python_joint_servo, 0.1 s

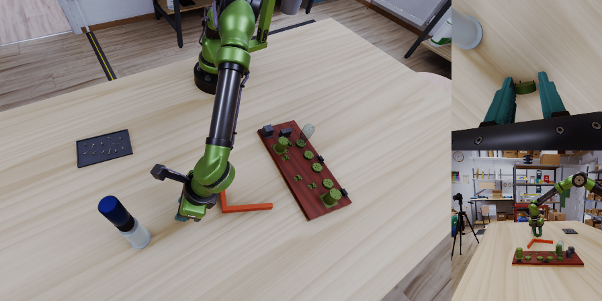R joints 22 53 -15 73 -27 67 -99, 412 -333 25, -20 -27 -94, -81 59 0, 34. Camera 622 -380 588, -45 34 -83, 52 85 7
arm.servo_j([0.387, 0.923, -0.266, 1.273, -0.467, 1.166, -1.728])
arm.gripper.move(0.034)

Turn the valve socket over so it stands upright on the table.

arm.servo_j([0.505, 0.900, -0.177, 1.268, -0.377, 1.161, -1.847])
